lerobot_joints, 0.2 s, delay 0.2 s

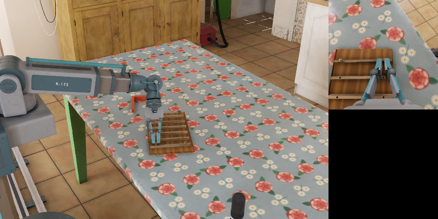R joints 15 77 42 43 -37 -88 -75, 502 -257 36, -28 -55 -79, -91 42 2, 6. Torso joints 605. Base. Camera -124 -1386 914, 44 75 -50, 86 -52 -2
{"j1.pos": 14.5, "j2.pos": 77.4, "j3.pos": 42.1, "j4.pos": 42.7, "j5.pos": -36.7, "j6.pos": -87.7, "j7.pos": -74.8, "grip.pos": 7, "t1.pos": 605.0, "forward.pos": 0.0, "left.pos": 0.0, "turn_left.pos": 0.0}

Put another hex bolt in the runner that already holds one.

{"j1.pos": 14.3, "j2.pos": 76.6, "j3.pos": 41.5, "j4.pos": 42.1, "j5.pos": -37.2, "j6.pos": -87.1, "j7.pos": -74.0, "grip.pos": 5, "t1.pos": 605.0, "forward.pos": 0.0, "left.pos": 0.0, "turn_left.pos": 0.0}
